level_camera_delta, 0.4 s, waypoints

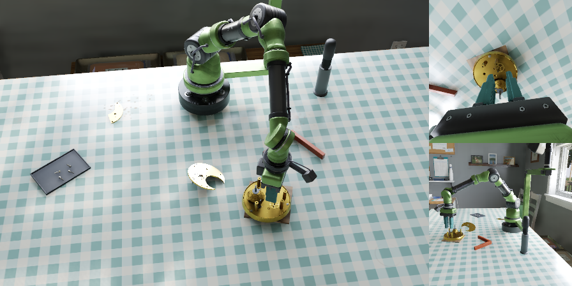R 149 1125 786, 1 100 1, -34 1 -94, 26. Camera 1974, 0 76 65, 100 0 0

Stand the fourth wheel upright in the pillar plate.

R504498505493522507485
